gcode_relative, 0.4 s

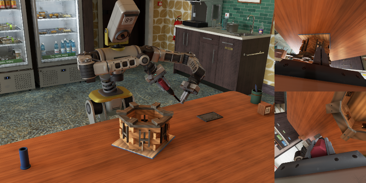R 458 85 296, 21 61 -76, -37 -67 -64, 30. L 442 221 176, 8 -65 -76, 99 10 2, 2. Base. Camera 1688 -857 827, -80 49 -34, 52 85 1

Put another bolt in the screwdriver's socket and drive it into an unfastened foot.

T1 G91 G1 X-0.3 Y0.8 Z0.4 A0.0 B-10.2 C10.3 S0.0
T2 G91 G1 X0.3 Y-0.3 Z0.0 A0.0 B1.4 C-1.1 S0.0
